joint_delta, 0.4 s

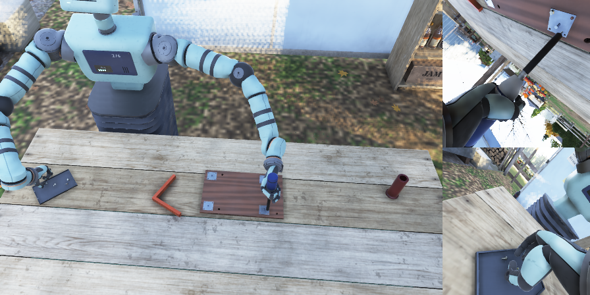R joints 76 42 -75 60 153 -127 -95, 501 -219 782, 0 1 -100, -99 15 1, 5, tips 15 27 90, 15 52 92, 5 36 62. L joints 58 86 -89 56 60 44 -65, 605 669 922, 82 57 -7, -56 82 11, 0, tips 30 -55 86, 16 -30 60, 5 -28 60. Torso joints 203. Base. Camera 1201 517 1905, -63 -5 -77, -7 100 0

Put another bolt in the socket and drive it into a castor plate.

R498501501504492505500500t500500500i500500500m500500500 L501503502510510486502500t498492495i502493483m500491488
